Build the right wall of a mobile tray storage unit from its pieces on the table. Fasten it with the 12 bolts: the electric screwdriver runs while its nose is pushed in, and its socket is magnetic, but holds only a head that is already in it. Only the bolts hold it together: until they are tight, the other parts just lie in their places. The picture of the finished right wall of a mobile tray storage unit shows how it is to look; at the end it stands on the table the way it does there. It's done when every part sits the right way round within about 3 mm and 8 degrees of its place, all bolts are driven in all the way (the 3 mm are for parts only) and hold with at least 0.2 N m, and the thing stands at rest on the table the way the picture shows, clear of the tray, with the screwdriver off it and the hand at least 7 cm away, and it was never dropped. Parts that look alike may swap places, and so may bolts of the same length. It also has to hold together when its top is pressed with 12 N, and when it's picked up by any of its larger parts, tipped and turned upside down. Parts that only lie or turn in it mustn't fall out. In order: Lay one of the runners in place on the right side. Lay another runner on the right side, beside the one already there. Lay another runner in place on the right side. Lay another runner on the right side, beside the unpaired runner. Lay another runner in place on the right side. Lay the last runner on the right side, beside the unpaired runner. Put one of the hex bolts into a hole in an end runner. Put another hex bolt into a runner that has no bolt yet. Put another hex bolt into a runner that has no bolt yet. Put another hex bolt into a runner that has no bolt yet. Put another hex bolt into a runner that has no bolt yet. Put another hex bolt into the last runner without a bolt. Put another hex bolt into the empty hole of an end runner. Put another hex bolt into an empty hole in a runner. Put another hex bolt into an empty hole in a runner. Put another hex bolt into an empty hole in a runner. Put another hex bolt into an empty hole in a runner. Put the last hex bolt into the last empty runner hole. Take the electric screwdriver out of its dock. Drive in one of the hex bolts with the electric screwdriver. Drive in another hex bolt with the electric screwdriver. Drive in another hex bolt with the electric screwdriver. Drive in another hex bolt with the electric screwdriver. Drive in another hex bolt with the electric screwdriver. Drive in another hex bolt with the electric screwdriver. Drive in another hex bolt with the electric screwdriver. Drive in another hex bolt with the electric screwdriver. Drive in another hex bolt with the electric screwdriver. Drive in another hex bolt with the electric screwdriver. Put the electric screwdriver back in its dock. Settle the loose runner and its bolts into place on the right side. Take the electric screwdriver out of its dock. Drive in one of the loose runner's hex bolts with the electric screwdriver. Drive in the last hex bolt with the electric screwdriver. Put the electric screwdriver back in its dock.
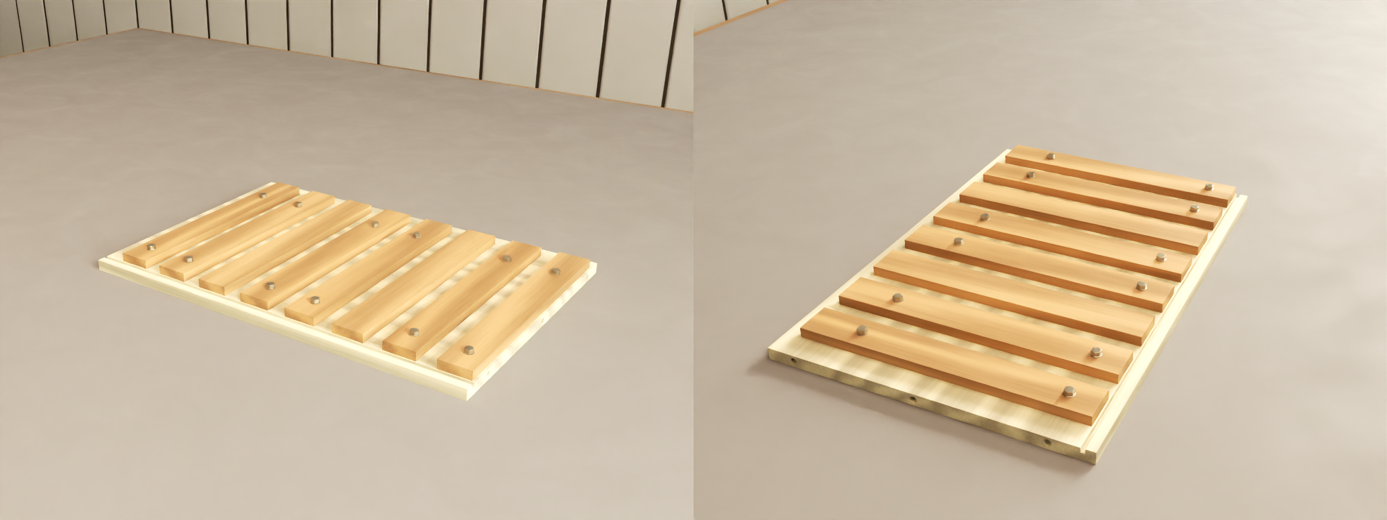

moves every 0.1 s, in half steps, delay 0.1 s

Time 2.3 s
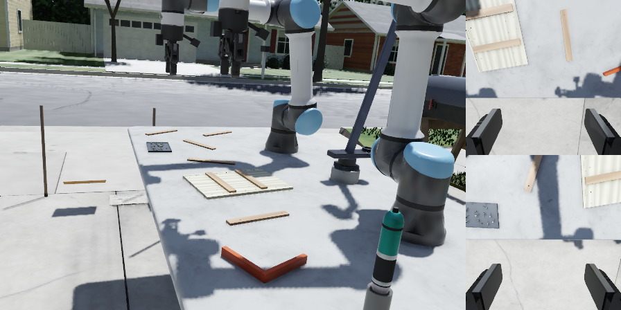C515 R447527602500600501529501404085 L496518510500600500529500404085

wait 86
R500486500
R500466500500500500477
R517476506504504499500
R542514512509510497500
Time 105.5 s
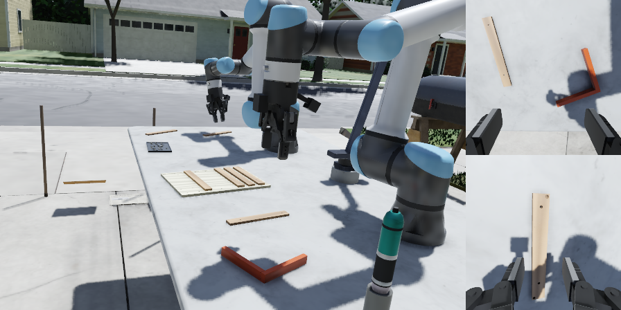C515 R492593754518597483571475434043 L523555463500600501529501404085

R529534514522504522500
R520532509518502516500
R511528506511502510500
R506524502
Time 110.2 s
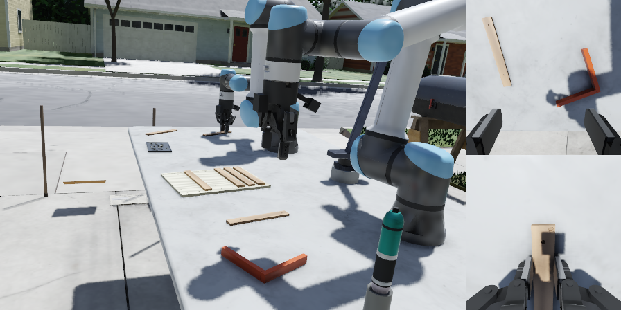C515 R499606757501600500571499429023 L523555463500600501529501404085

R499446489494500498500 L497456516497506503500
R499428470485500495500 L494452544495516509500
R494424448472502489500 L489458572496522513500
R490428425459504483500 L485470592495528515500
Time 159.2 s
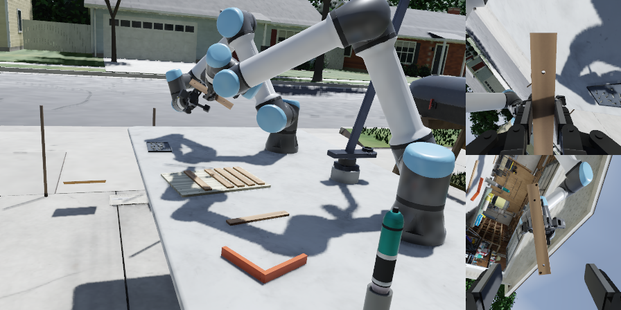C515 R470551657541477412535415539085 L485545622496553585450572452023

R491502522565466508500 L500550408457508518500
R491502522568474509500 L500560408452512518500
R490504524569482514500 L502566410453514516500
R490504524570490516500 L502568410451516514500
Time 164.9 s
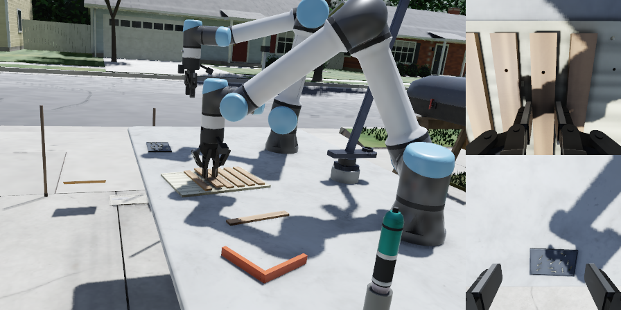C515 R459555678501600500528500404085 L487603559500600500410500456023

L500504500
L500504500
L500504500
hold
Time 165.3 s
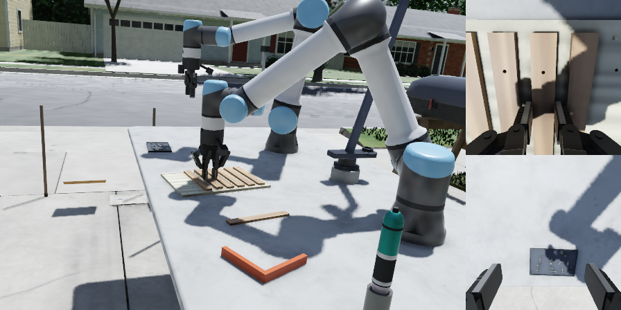C515 R459555678501600500528500404085 L487604559500600500410500456023

L502504501
hold
L500504500
hold
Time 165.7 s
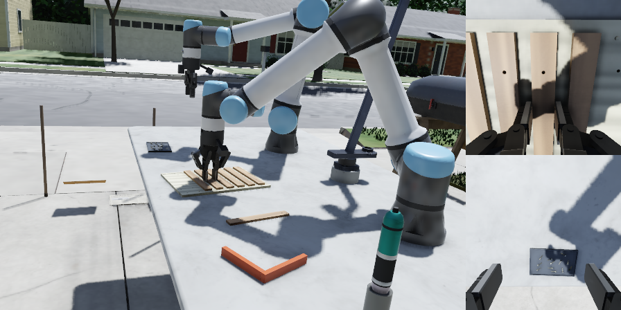C515 R459555678501600500528500404085 L487604559500600500410500456023

hold
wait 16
L500500500500500500503
hold
hold
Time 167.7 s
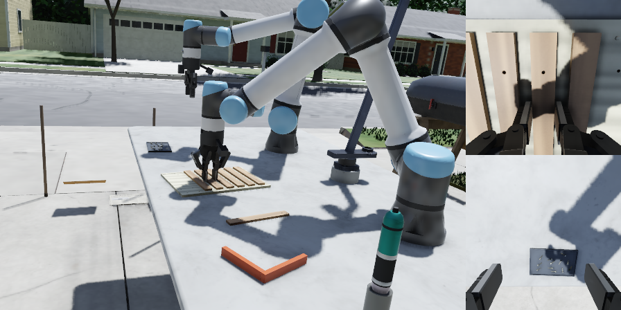C515 R459555678501600500528500404085 L487604559500600500410500456027

hold
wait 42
L500496500
L500480500
L504460495500496500500
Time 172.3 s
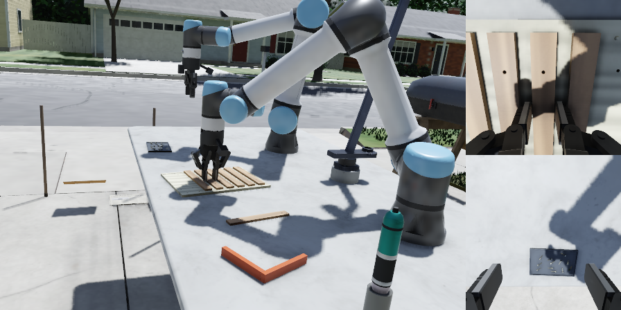C515 R459555678501600500528500404085 L487604559500600500410500456026

L517448474496478501500
L533448450490458499536
L544460430488444498500
L549472419486436498500
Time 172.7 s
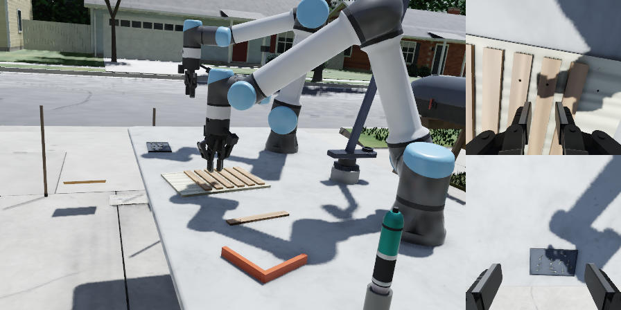C515 R459555678501600500528500404085 L492593552501600496422498438034

L554478417484430499500
L554484419481432500500
L555488415480432502500
L555492413480432502500
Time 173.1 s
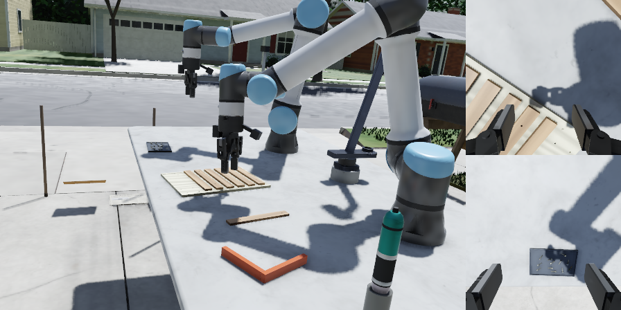C515 R459555678501600500528500404085 L503589533505599485463488408062

L554498417480434504500
L553502420480436504500
L546504429482442505500
L539506437484450505500
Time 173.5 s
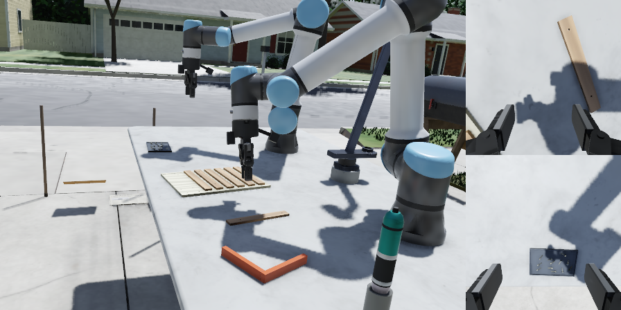C515 R459555678501600500528500404085 L515588516511596476511475404062

L533508450486460506500
L526508458486468504500
L517506472491478501500
L512502481493486502500
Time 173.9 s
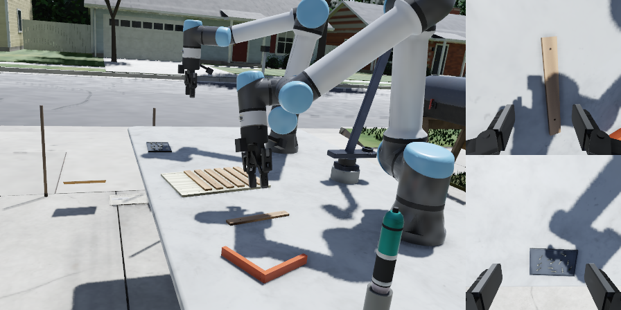C515 R459555678501600500528500404085 L522590505515594470538467414062

L507502492496492501500
hold
L498500499
hold
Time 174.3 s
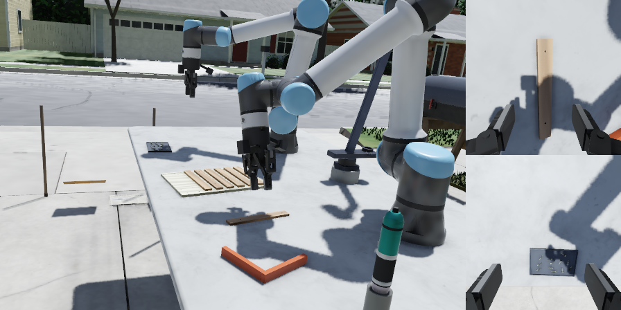C515 R459555678501600500528500404085 L523590504516594469542465416062

L500500500
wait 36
L500500500500500500480
L501506496506500502500
L504514489515498505500
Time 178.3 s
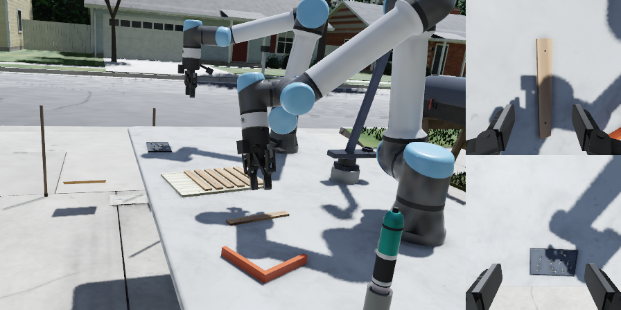C515 R459555678501600500528500404085 L523590504516594469542465416061

L506524483524498510500
L509534478531498514500
L510536476531498516500
L509534480526500517500
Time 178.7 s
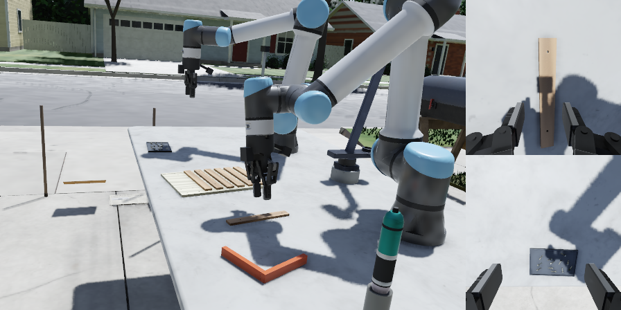C515 R459555678501600500528500404085 L524595500510598485545482412042

L505532485518500514500
R500500500 L503528490510500507500
L501522496503500503500
L501518498
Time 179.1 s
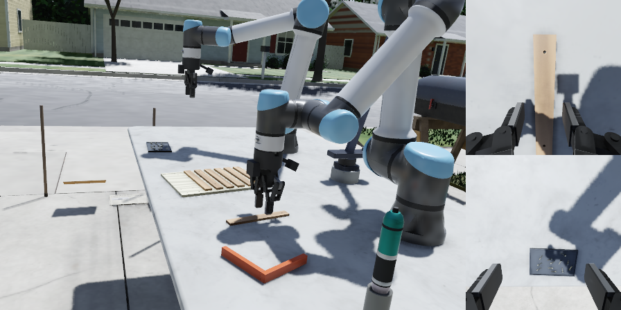C515 R459555678501600500528500404085 L525602497501600500546499411042

L500514500
L500510500
L500506500
L500504500500500500480
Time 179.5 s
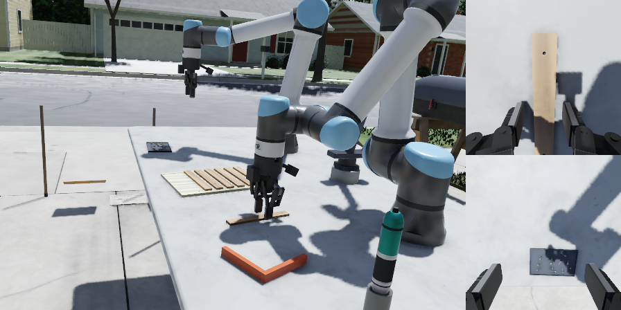C515 R459555678501600500528500404085 L525605497500600500546500411042

hold
L500502500
hold
hold
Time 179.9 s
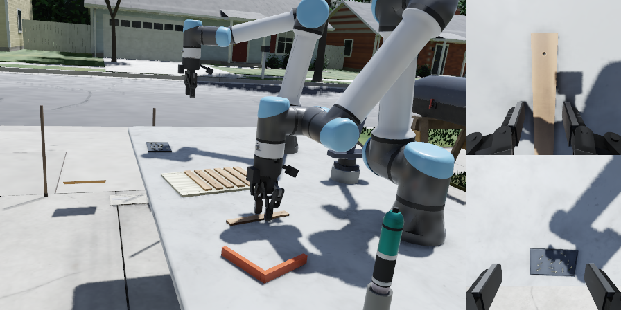C515 R459555678501600500528500404085 L525606497500600500546500411042

hold
hold
hold
hold
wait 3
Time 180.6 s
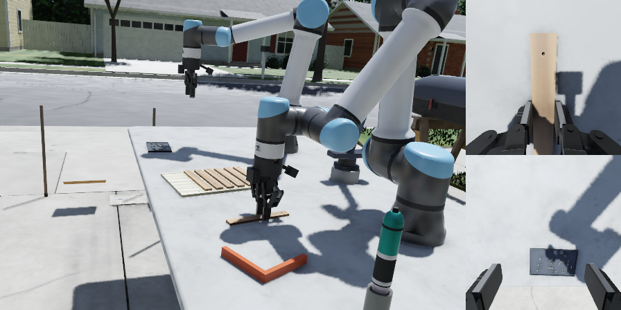C515 R459555678501600500528500404085 L525606497500600500546500411023

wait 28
L500496500
L500478500
L497458503500498500500
L481442519500486500500
L463438536500472500500
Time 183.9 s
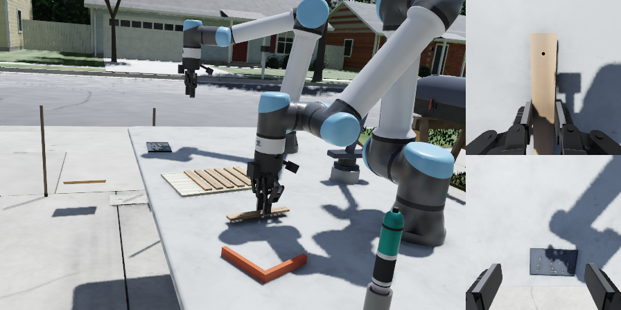C515 R459555678501600500528500404085 L525602497500600500547500411023

L444450558500458500500
L433468571503448499500
L427482575503444499500
L422484578502442501500
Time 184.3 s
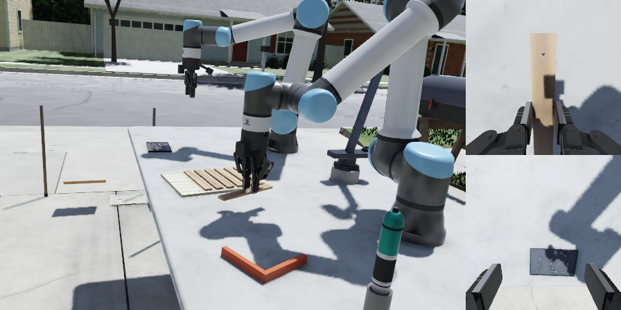C515 R459555678501600500528500404085 L514591508500600500570499429023

L422490580502442501500
L422494580502442501500
L422498578500442500500
L422502578501442503500
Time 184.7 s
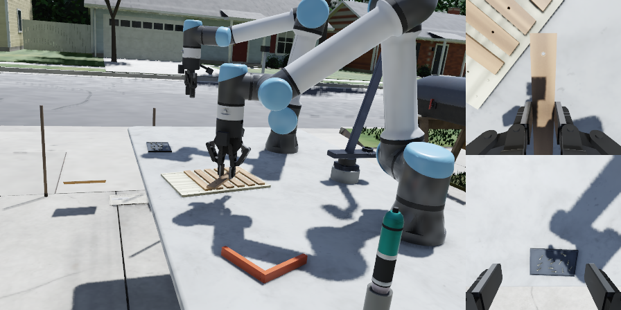C515 R459555678501600500528500404085 L497588525501600500594499465023

L424506579501442503500
L427510577502444501500
L429514576502444501500
L433518571501448503500
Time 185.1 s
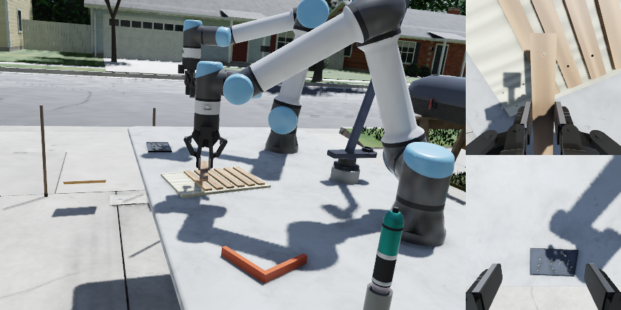C515 R459555678501600500528500404085 L481589542501600499600499508023

L442522561501456503500
L453528548501466503500
L471534526501480503500
L488538511502492501500
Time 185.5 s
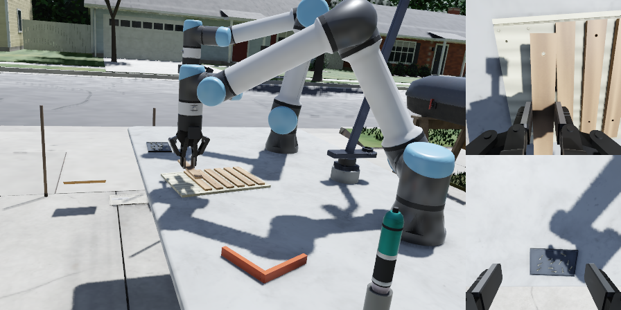C515 R459555678501600500528500404085 L468594555501600500591499541023

L497530501
L501522498
L501514498
L500510500
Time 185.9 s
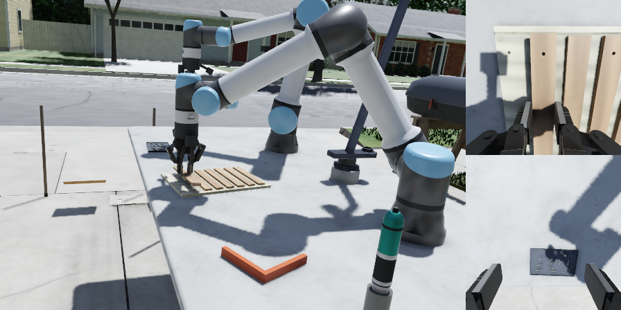C515 R459555678501600500528500404085 L467600557501600500590499544023

L500506500
L500504500
hold
hold
